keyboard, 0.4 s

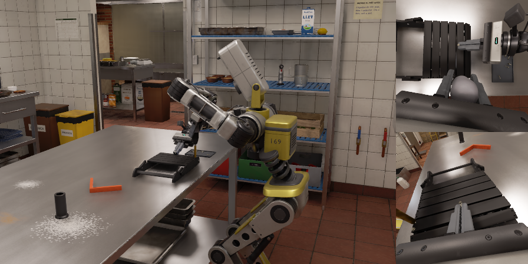R -114 598 1981, -40 47 -79, -89 0 45, 2. L -25 491 1934, -36 90 23, 55 1 83, 34. Base. Camera 653, 0 24 97, 100 1 0

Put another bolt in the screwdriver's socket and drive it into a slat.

R> f2 w1 x2 L> f1 x10
